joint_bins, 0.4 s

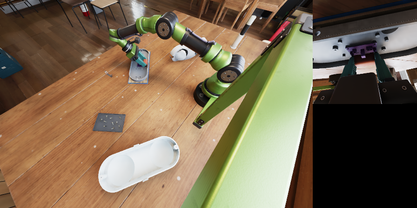R joints -12 67 4 48 -65 127 -67, 465 52 37, -49 -40 -77, 63 -78 0, 45. Camera 21 451 527, 30 -36 -88, -77 -64 0

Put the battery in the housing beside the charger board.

128 128 129 129 129 126 129 164
